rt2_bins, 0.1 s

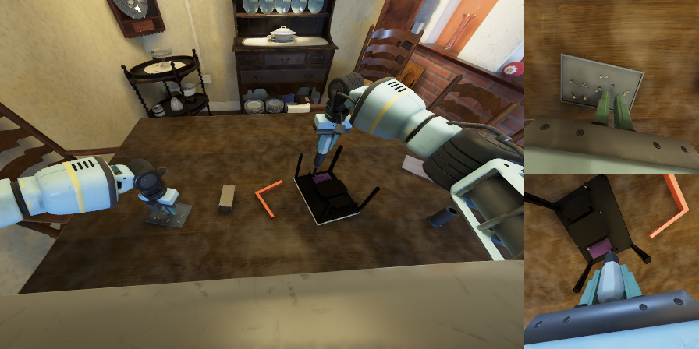R 620 -263 206, 0 1 -100, 1 100 1, 33. L 483 314 41, 0 0 -100, -25 -97 0, 10. Base. Camera 144 -5 630, 64 -4 -76, -6 -100 0

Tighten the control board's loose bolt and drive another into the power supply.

0 128 128 127 128 128 128 203 128 128 128 128 128 128 232 128 128 128
